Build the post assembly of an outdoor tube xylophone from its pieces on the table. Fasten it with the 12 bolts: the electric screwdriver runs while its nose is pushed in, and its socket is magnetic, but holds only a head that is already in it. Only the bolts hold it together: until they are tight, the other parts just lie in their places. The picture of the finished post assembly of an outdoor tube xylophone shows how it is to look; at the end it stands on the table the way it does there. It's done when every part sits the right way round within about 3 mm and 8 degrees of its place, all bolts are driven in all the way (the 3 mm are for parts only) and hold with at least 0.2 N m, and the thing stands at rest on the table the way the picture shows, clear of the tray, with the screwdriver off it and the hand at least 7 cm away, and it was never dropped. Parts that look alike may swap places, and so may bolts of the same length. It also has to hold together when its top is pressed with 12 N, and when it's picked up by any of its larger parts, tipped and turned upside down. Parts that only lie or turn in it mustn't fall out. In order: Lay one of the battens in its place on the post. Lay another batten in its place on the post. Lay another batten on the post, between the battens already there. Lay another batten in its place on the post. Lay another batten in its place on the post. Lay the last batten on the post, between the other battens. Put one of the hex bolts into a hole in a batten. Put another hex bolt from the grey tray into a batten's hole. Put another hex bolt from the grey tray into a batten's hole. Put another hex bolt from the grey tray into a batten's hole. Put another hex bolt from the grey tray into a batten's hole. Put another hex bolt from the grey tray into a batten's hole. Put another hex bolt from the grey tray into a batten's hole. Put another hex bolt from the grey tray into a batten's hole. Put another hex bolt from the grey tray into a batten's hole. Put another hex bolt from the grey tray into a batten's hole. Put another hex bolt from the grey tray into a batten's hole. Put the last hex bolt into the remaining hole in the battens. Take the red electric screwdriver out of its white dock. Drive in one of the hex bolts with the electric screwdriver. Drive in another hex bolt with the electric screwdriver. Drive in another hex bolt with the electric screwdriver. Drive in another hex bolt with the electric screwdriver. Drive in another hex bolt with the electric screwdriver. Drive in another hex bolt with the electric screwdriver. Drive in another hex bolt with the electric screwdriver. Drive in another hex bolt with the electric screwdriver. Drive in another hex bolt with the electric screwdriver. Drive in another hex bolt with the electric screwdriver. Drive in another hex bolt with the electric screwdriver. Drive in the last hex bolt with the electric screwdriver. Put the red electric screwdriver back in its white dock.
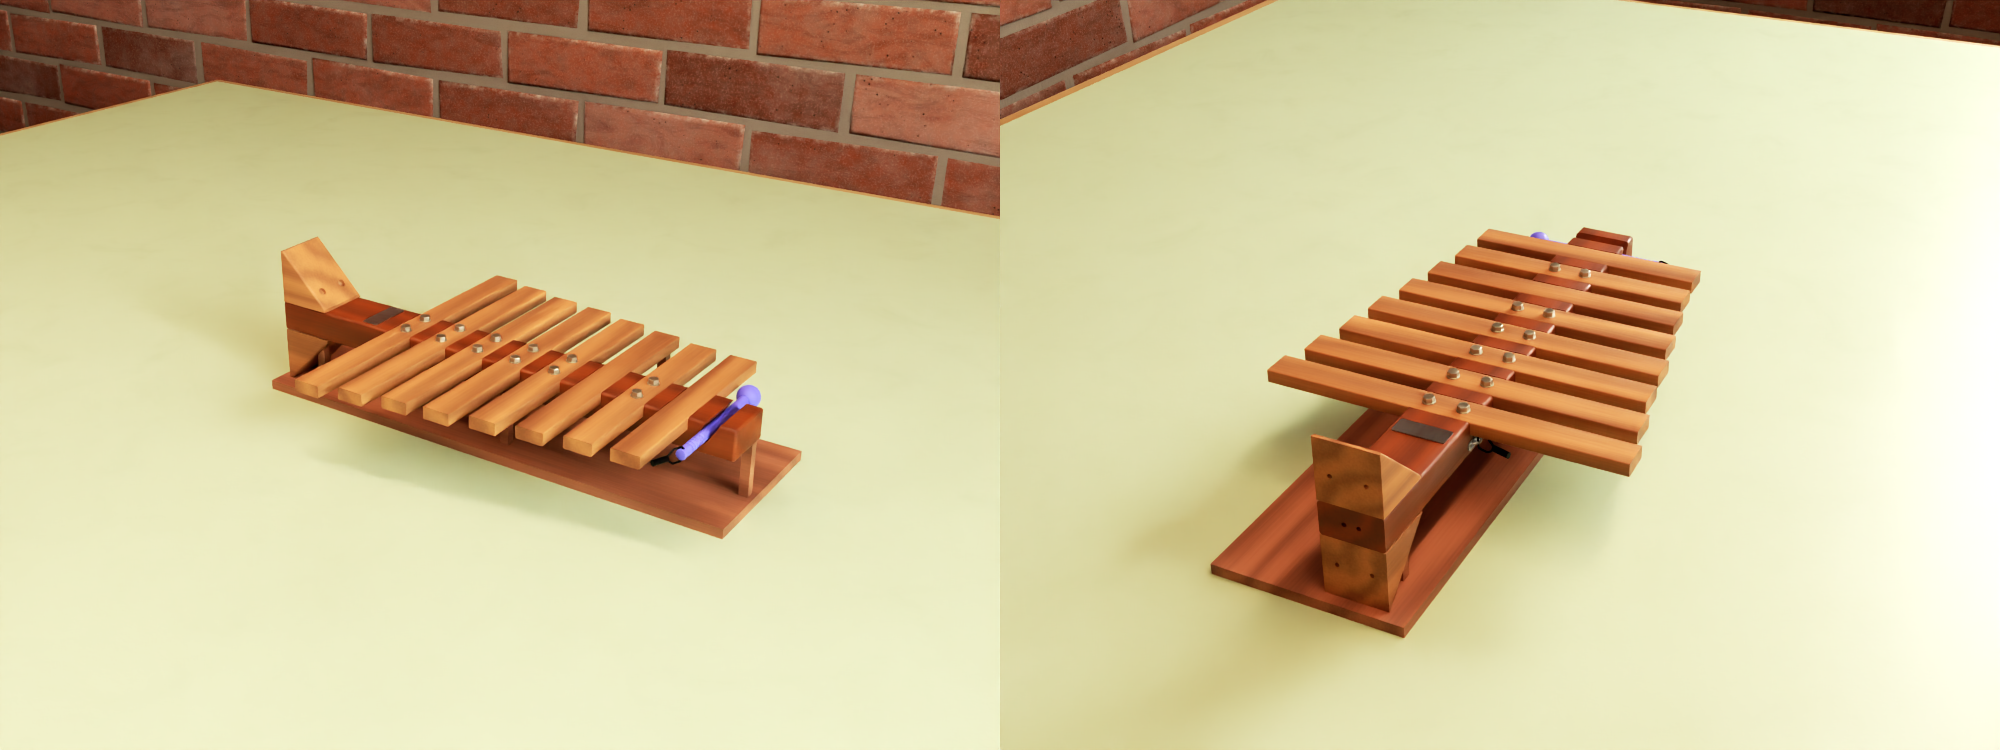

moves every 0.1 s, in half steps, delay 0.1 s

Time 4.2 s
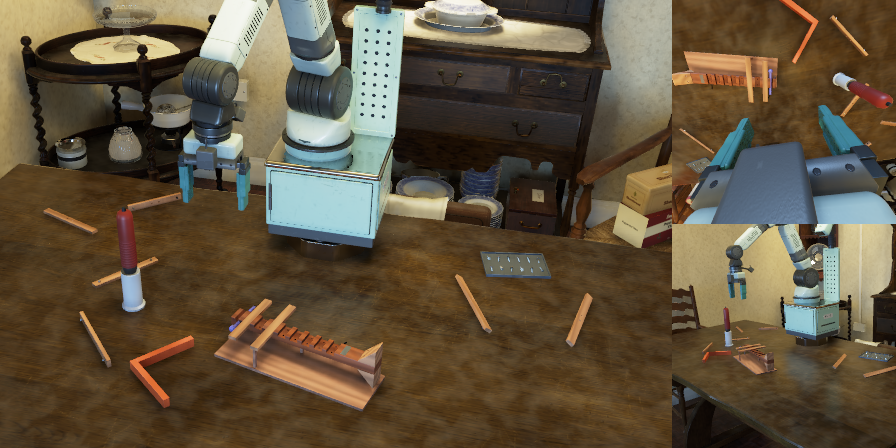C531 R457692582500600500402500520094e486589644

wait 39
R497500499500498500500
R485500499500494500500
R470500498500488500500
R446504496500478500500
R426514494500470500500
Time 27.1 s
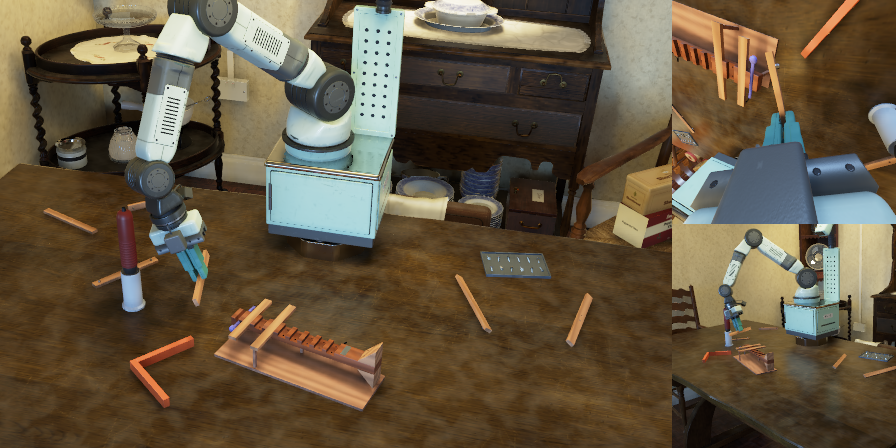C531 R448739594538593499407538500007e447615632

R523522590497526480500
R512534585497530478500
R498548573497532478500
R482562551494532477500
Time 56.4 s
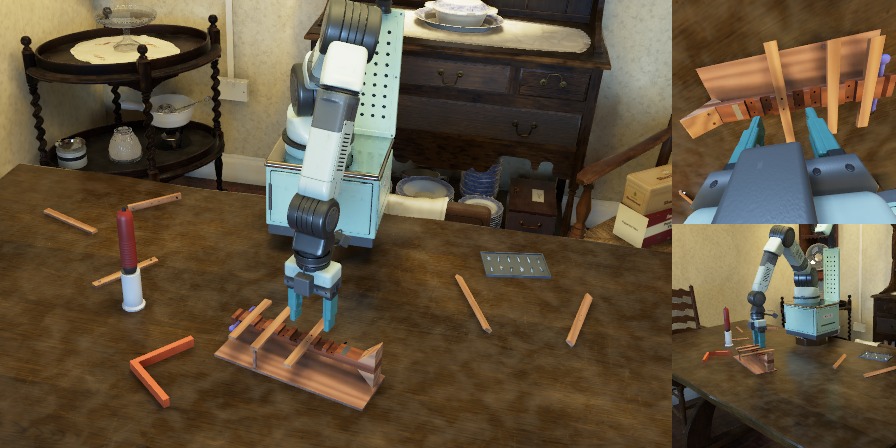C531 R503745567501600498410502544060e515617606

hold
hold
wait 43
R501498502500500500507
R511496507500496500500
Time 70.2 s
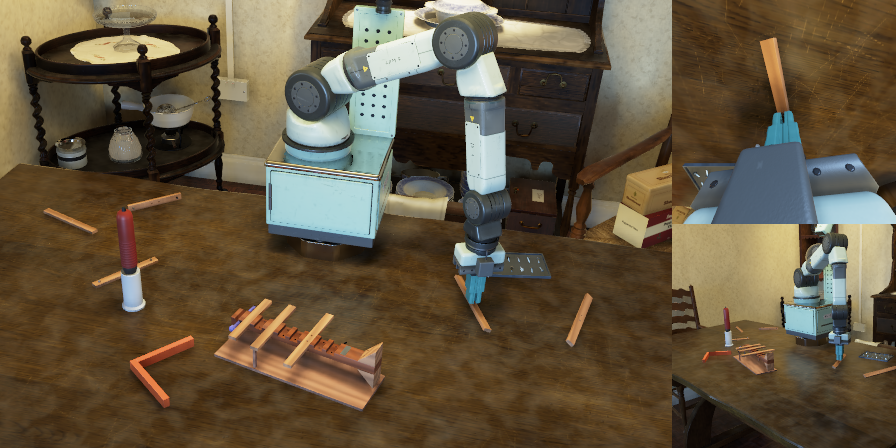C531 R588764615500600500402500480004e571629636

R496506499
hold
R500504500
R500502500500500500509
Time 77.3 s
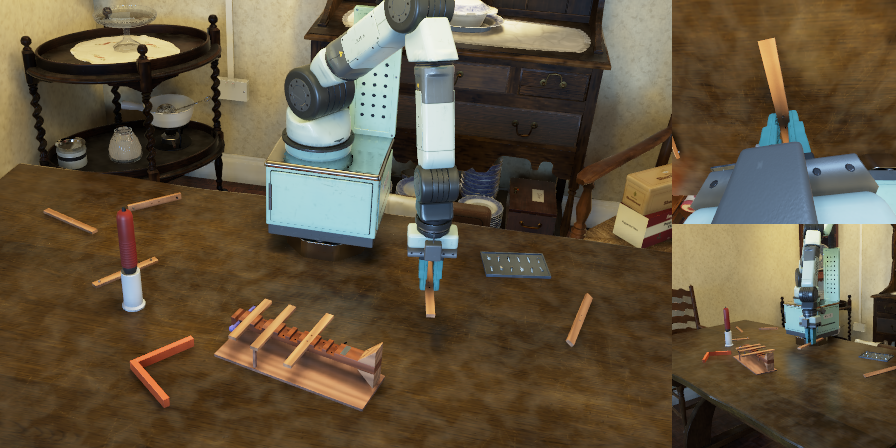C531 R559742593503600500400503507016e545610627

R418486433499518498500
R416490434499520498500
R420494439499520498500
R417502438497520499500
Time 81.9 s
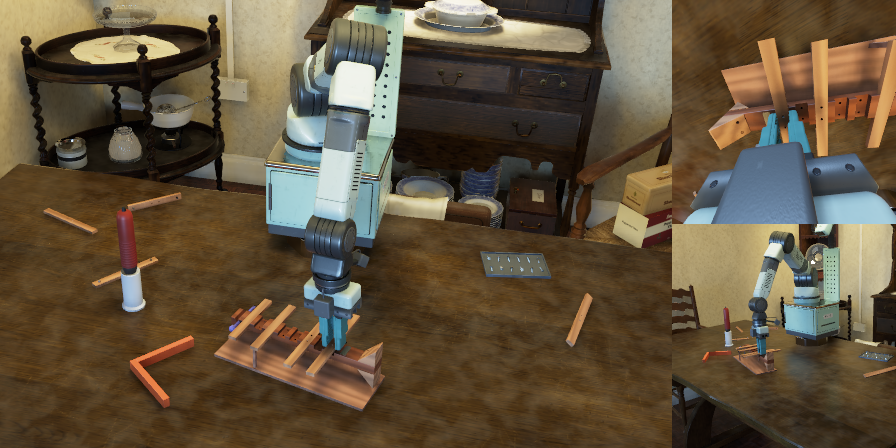C531 R514752558506600496410507543016e518624602

R502506499
R500506500
hold
hold
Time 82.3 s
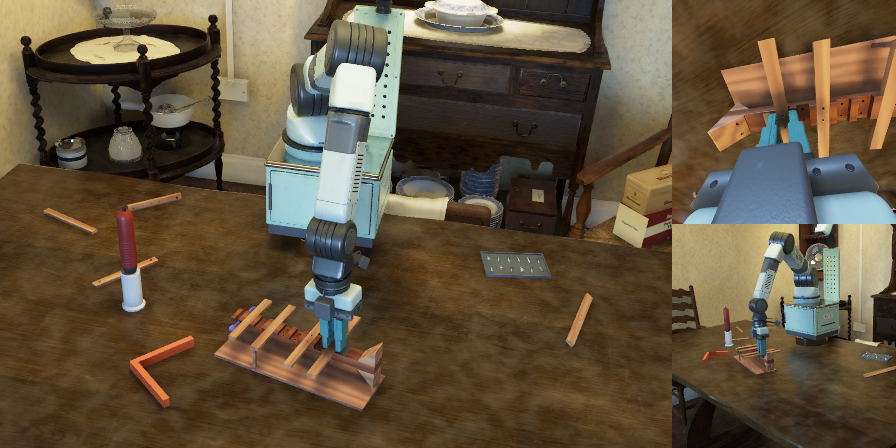C531 R514753558506600496410507543016e518624601

hold
R499502503
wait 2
R498502501
R496502501503500501500
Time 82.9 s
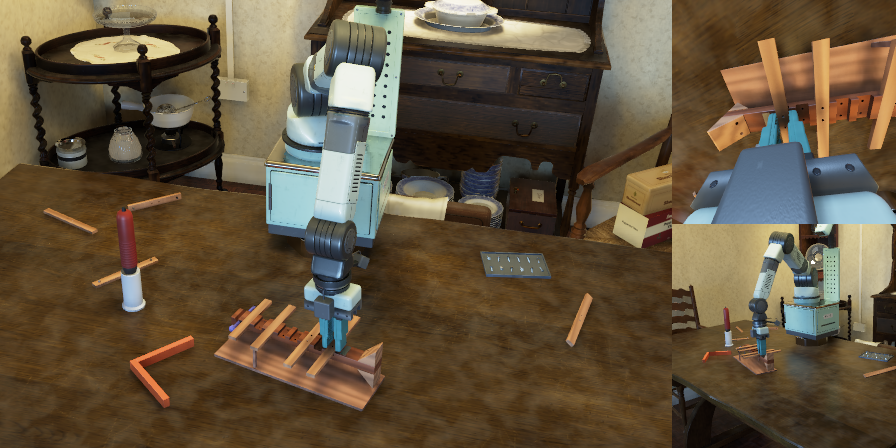C531 R514753558506600496410507543016e518624602

R498504501503500503500
R500504500502500506500
R500502500503500508500
R500502500502500506500
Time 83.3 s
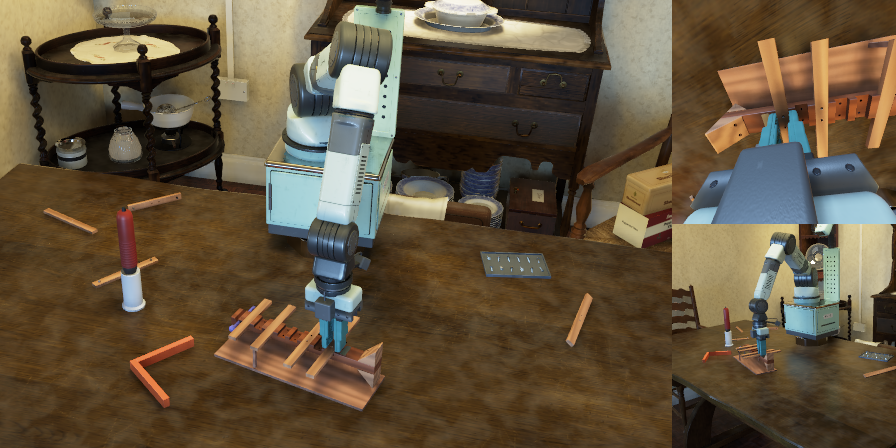C531 R514753558504600498410504544016e520625601

R500502500
hold
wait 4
Re477498495
hold
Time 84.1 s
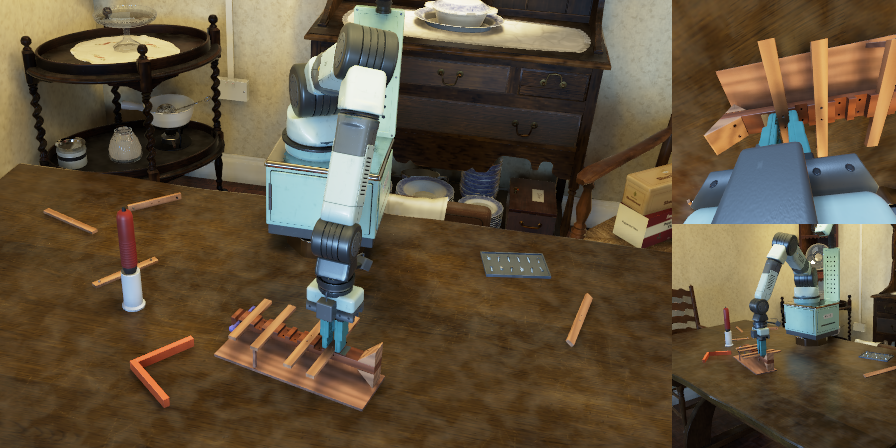C531 R514753558502600499410502544016e523626602

R500502500500500500500
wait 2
R500500500
R500500500500500500515
R500500500500500500505
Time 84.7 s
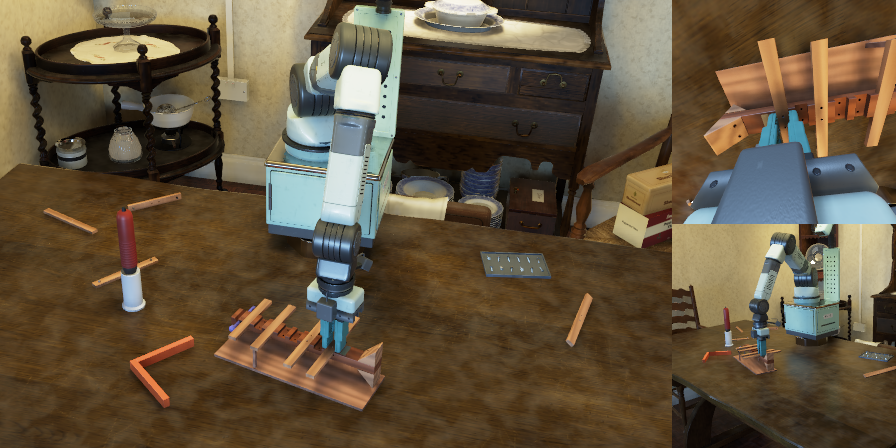C531 R514753558501600499410502544016e520625601

hold
hold
hold
R500498500
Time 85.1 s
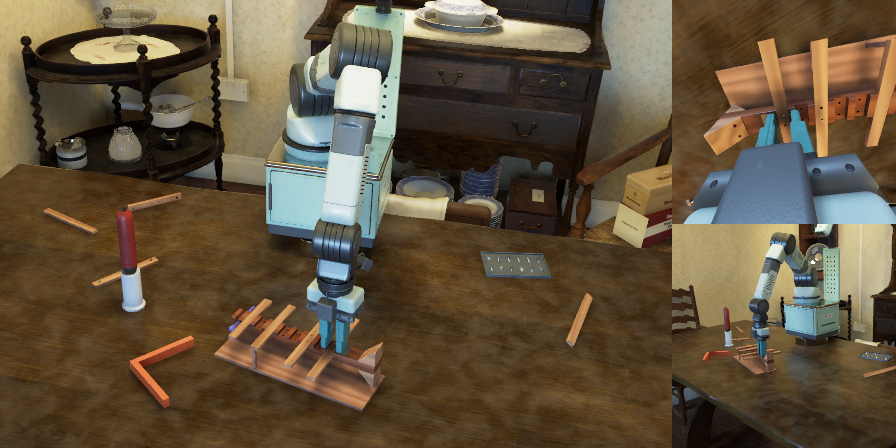C531 R514753558501600499410502544021e520625601

R500494500500500500533
R503486501
R504478505500500500539
R506472511
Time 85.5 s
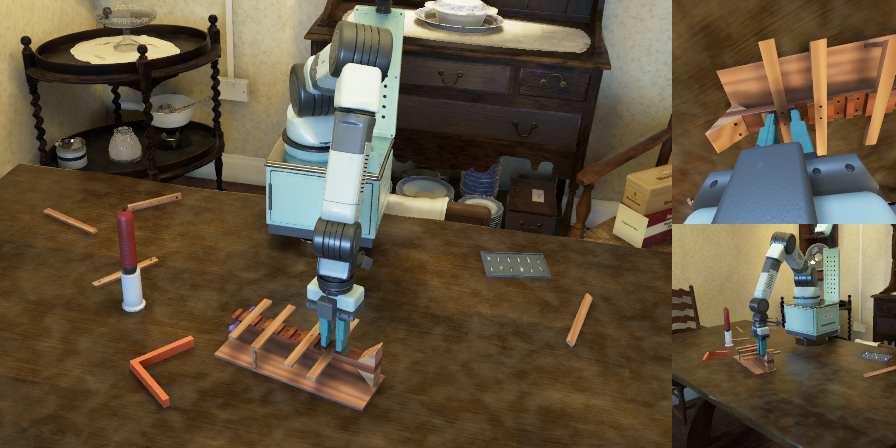C531 R514752558501600499410502544024e520624602

R507470514
R507474514
R503482509
R503490508
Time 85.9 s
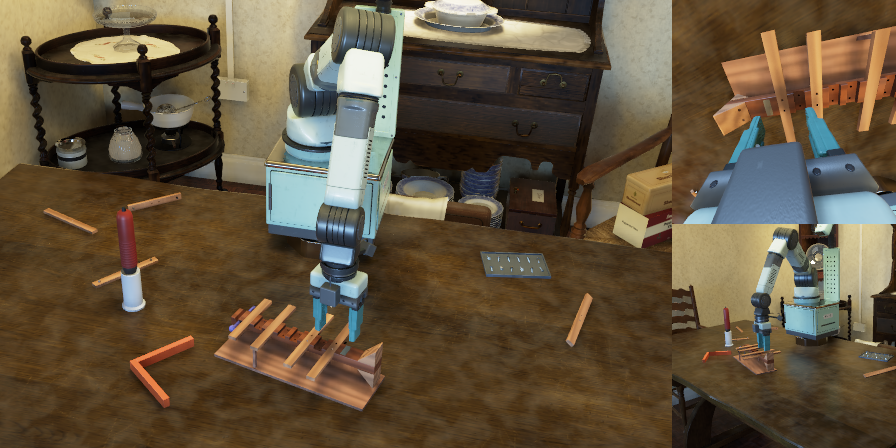C531 R515746561501600499410502544060e521619606

hold
hold
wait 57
R500498500500500500504
R510492503
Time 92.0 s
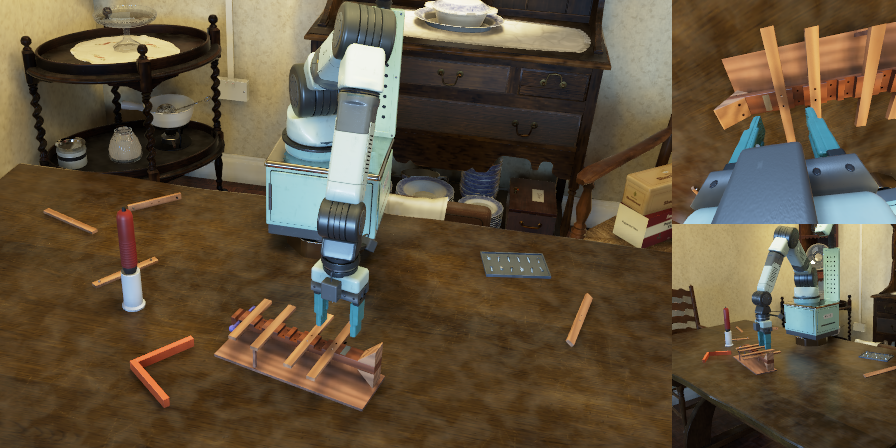C531 R516745562501600499410502544060e522618607

R523484507500500500510
R548476515
R571466526501500502504
R587468531
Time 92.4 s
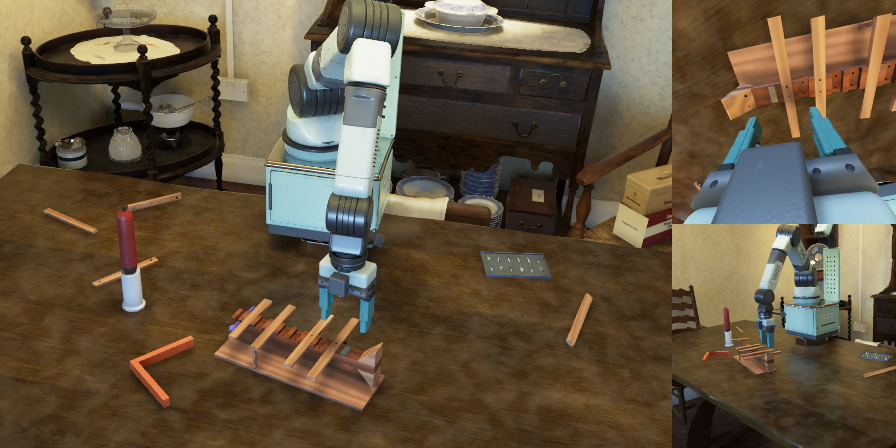C531 R521742563501600499410502544070e525616610

R598472534501500502504
R597480536
R600482539500502500504
R600484537
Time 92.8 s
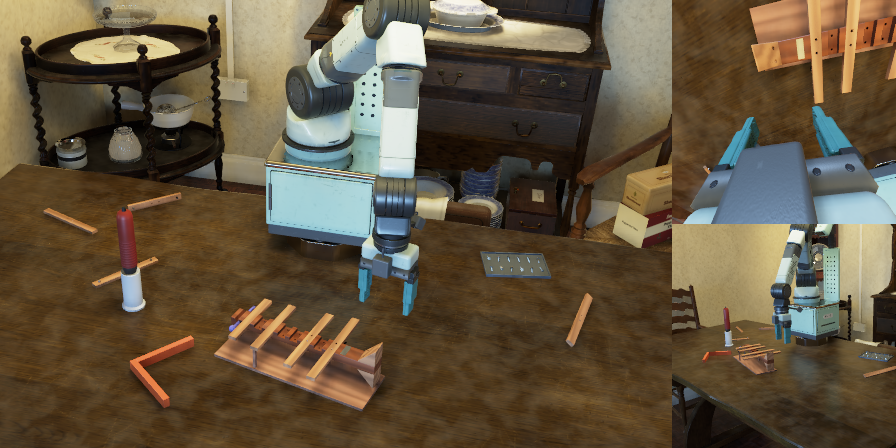C531 R540736570500600499410501544078e537612619

R601488535502500499504
R604490536
R598492538500500500504
R597492536
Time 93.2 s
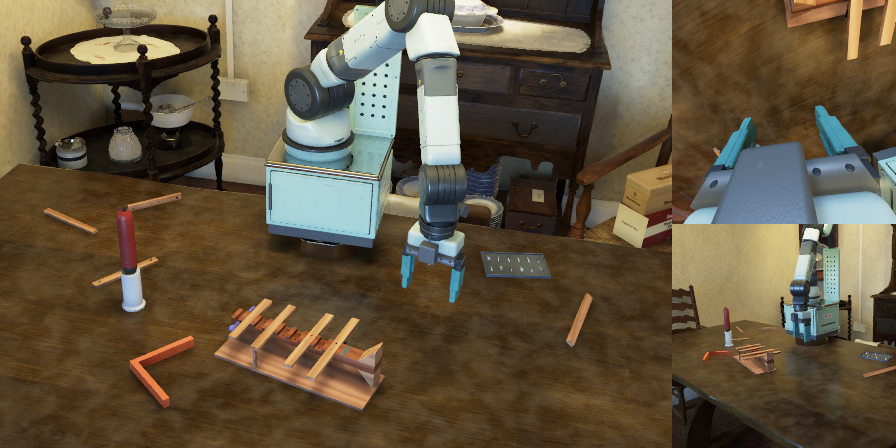C531 R562733578500600500410500544086e548611628

R597496536500502500504
R602500537
R604502538
R602504539
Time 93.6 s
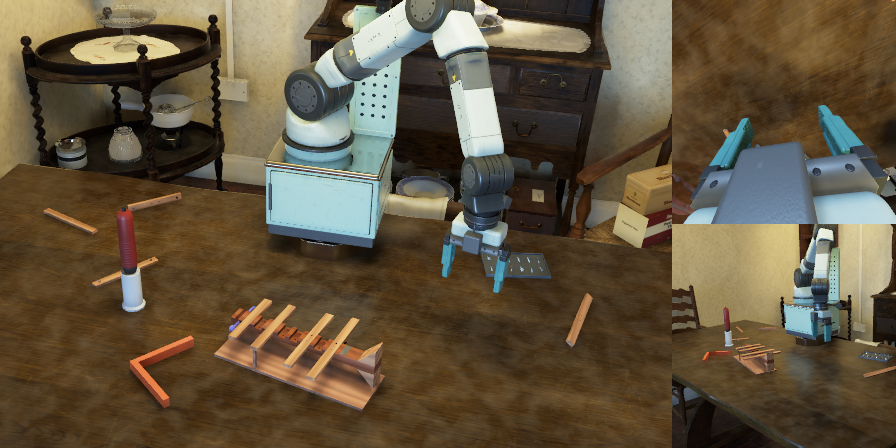C531 R583732586500600499411500545094e559614636

R602506539
R602508537
R601510535
R602514537
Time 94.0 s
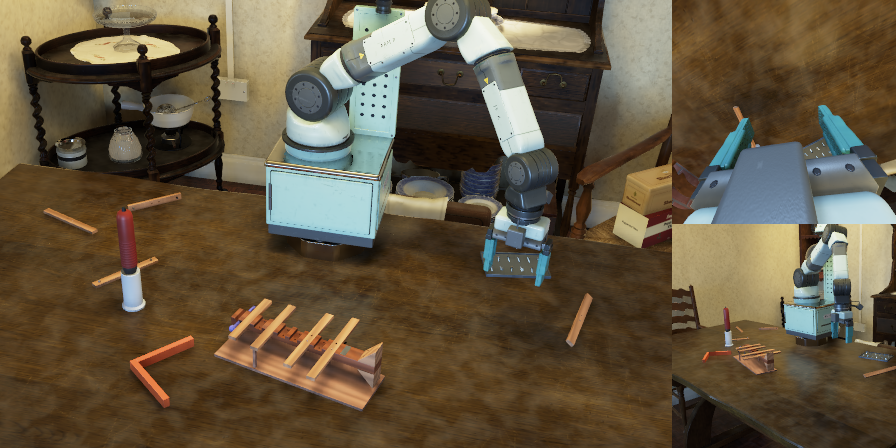C531 R604733594500600500411500545094e568620643

R599518535
R599522535
R600526539502502499500
R591530536
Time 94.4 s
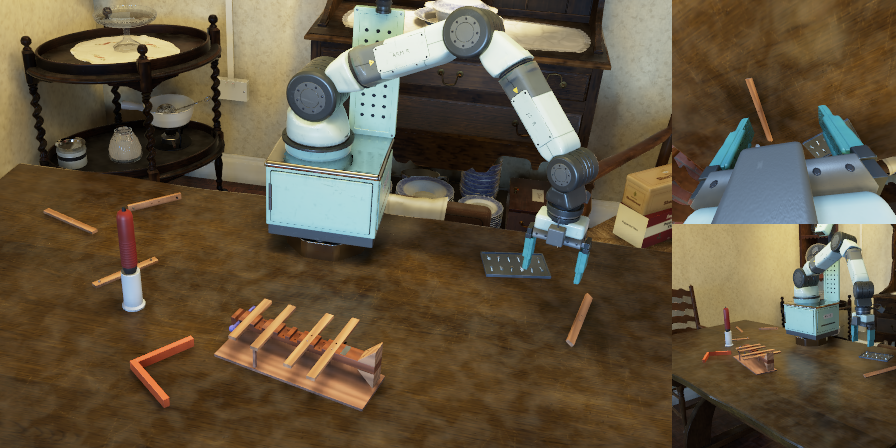C531 R626737602500600500411500545094e578631648

R583534532
R565532522
R546526516
R523514507
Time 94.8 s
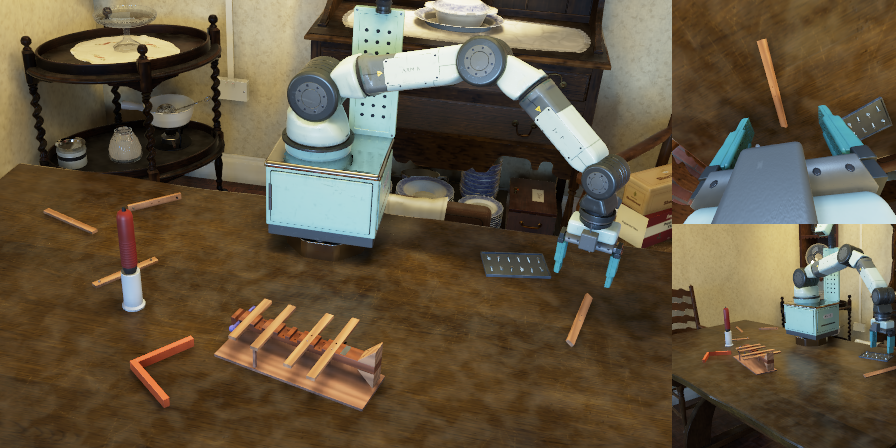C531 R643743609500600501411499546094e585645650

hold
R500500500
hold
hold
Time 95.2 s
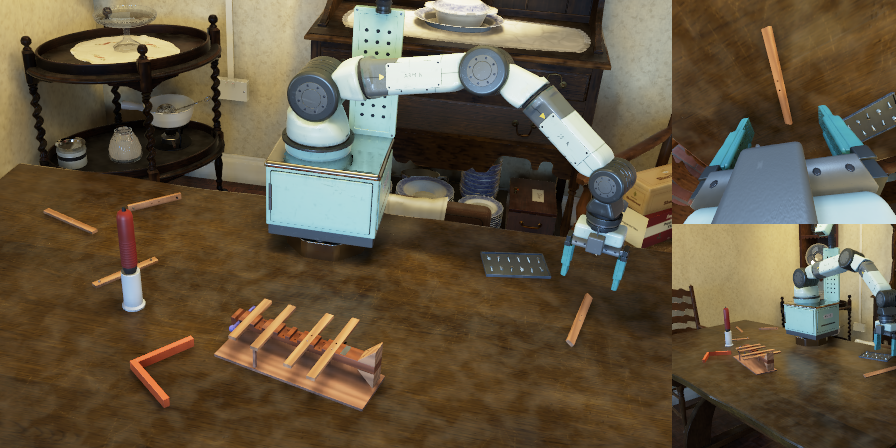C531 R646745610500600501411500546094e586649650

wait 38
R500500500500500500460
R498510494500500500460
R498524488500498500460
R497544478
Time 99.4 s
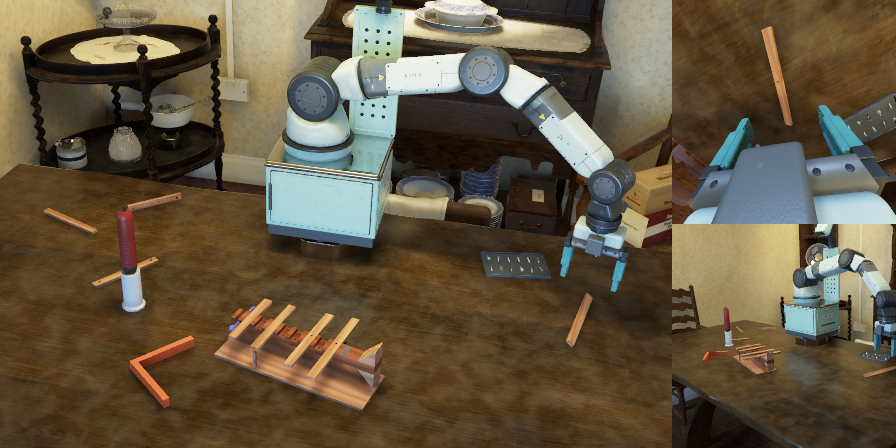C531 R646747609500600501411500546087e586649650

R496558470500496500460
R492564471500496500460
R493556479500498500460
R497542491500498500461
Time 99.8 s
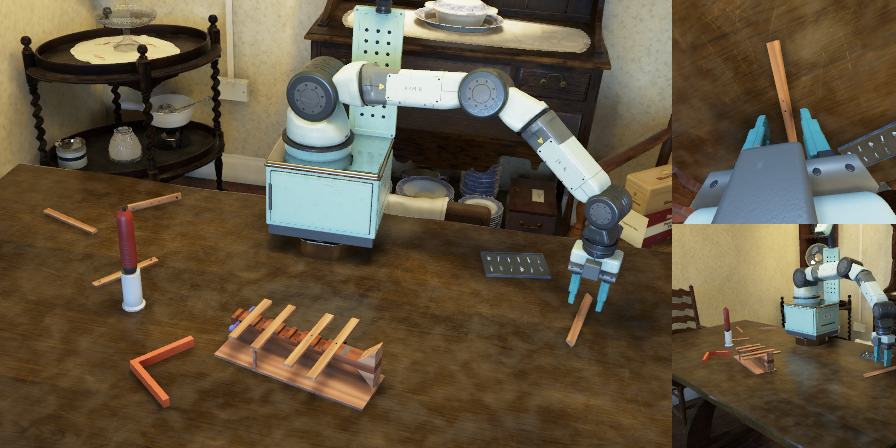C531 R644758604500600501410500544039e586659645

R501526496
R502512499
hold
hold
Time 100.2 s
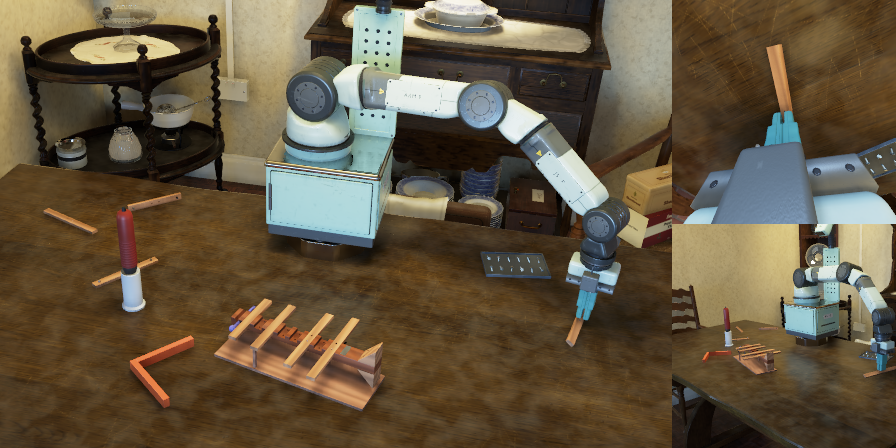C531 R644763603500600501410500543004e586664643

hold
hold
R500500500
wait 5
R498502501
R496504501
R497506503
R497504503
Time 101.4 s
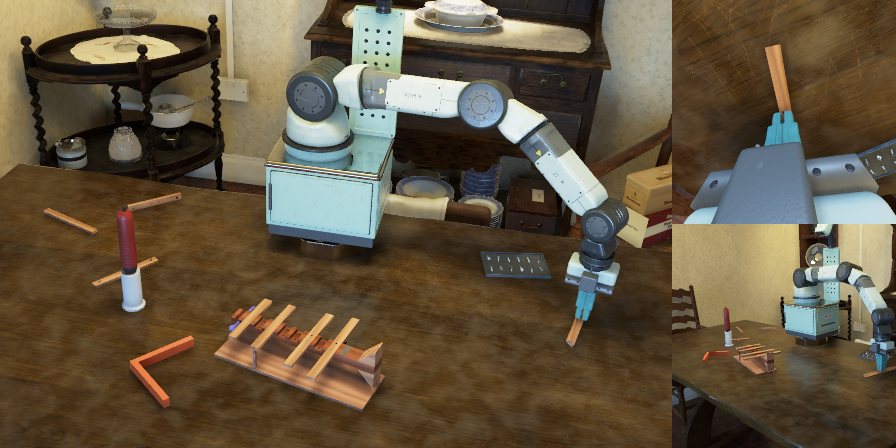C531 R644764603500600501410500543004e586664643

R495504504
R492504503
R492506503
R494506502e503500509
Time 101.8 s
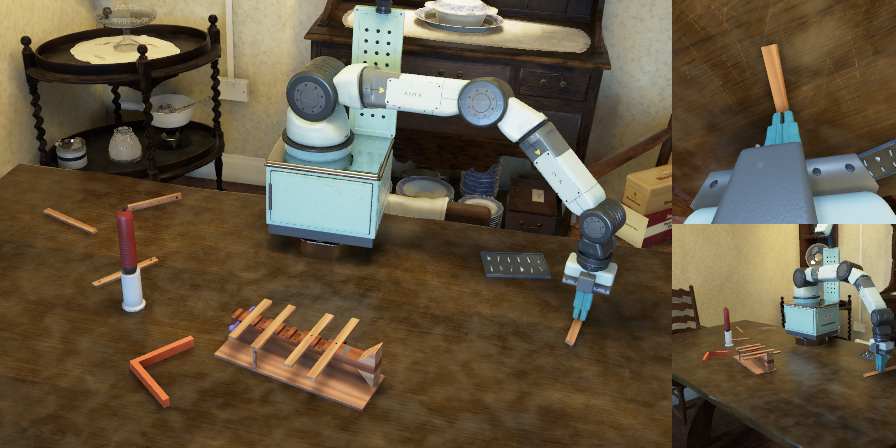C531 R643764604500600501410500543004e587663644

R496506501
R496506501
R498504501
hold
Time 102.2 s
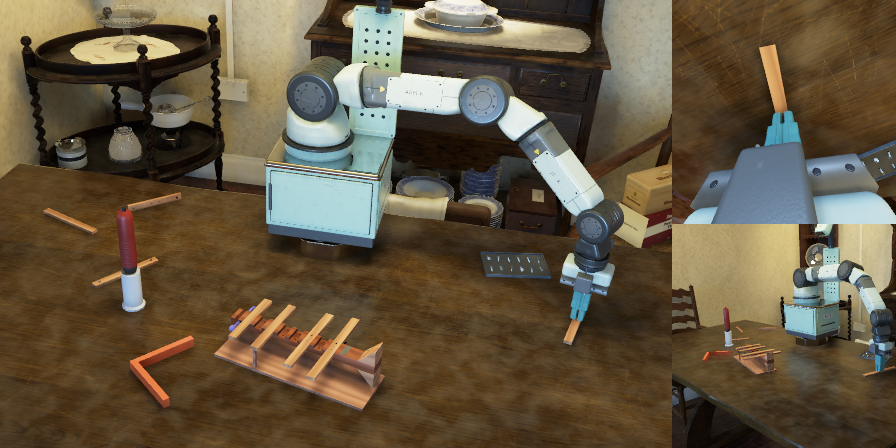C531 R642765604500600501410500543004e587663645

R499498503500500500509
R499494503
R502490499500500500530
R501488497
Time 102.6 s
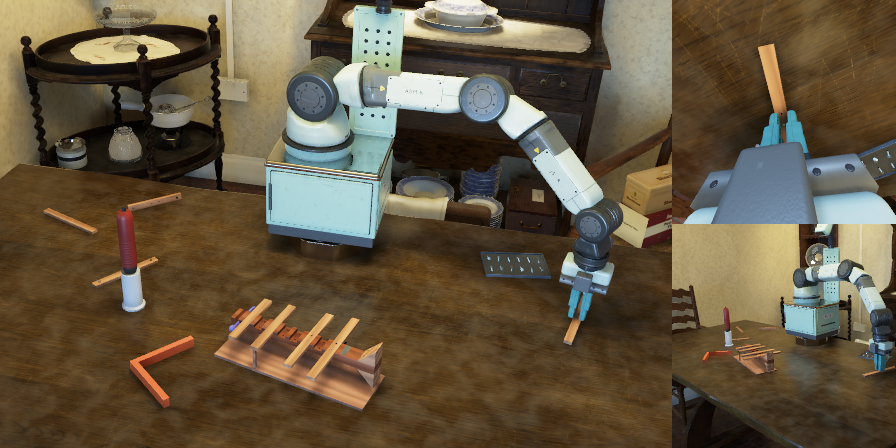C531 R642764604500600501410500543019e587662645

R501490497
hold
hold
hold
hold
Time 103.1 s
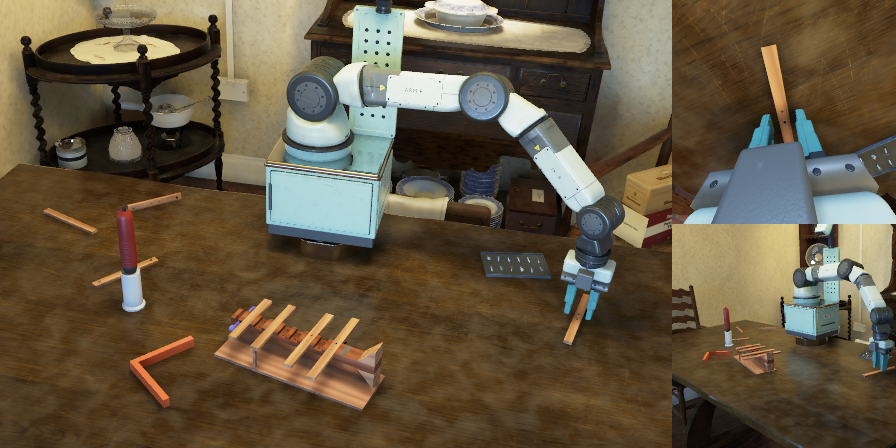C531 R642763604500600500410500543034e587661645

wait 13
R500500500500500500490
R501504502
R501508502
R500512500
R499514498
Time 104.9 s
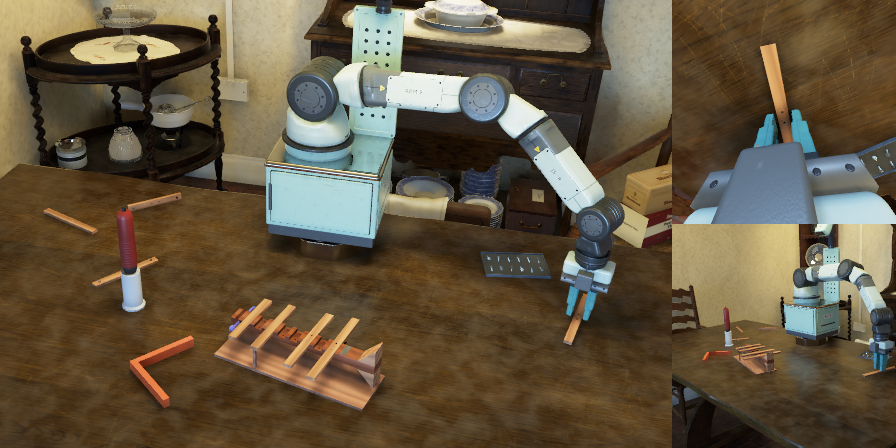C531 R642764604500600500410500543024e587661645

R499512498
R499508498
R499504498
hold
